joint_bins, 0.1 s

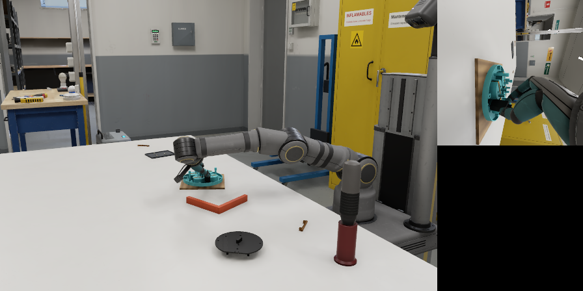R joints 3 61 -24 37 -39 105 57, 487 -239 50, -67 -15 -72, 0 -98 20, 4, tips 13 27 104, 13 50 105, 5 38 52. Torso joints 310. Base. Camera 976 930 448, -41 -88 -23, -91 42 -1

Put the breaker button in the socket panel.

128 128 128 128 128 128 128 0 128 128 128 128 128 128 128 128 128 128 128 128 128
